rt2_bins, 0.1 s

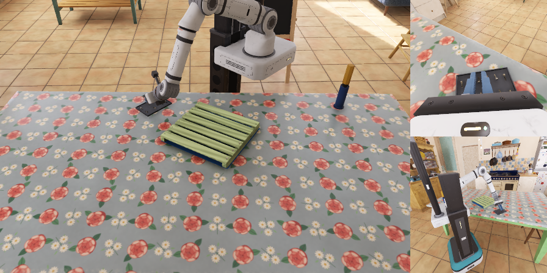R -158 -544 798, -79 6 -61, 9 100 -1, 12. Base. Camera 957 -1316 1672, -54 55 -64, 72 69 0

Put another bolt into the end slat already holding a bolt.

0 128 128 127 129 128 128 227 128 128 128
